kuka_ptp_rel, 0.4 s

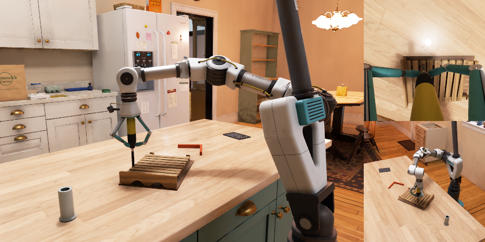R joints 127 -11 -116 49 -56 85 -39, 639 194 107, 1 -4 -100, 3 -100 4, 21, tips 0 -17 165, 15 8 165, -15 8 165. Torso joints 169. Base. Camera -261 805 446, 70 -69 -20, -70 -71 -1

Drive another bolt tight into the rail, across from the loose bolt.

PTP_REL {A1 0.02, A2 -0.03, A3 0.04, A4 0.10, A5 -0.01, A6 -0.03, A7 0.12}
GRIP(5.8)
